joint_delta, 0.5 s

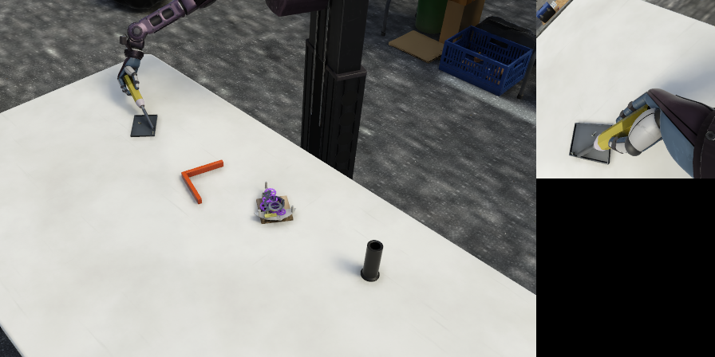R joints 37 31 -44 51 86 -50 45, 557 -163 67, -9 87 -49, 70 -30 -65, 21, tips 15 13 104, 20 46 105, 5 47 105, -9 36 47, -18 35 42. Torso joints 769. Base. Camera 694 1565 1164, -25 -70 -66, -94 34 1

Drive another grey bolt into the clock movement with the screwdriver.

R458514508520505500633485t495511498i499495499m500491496r500500500l500499501 B500500500
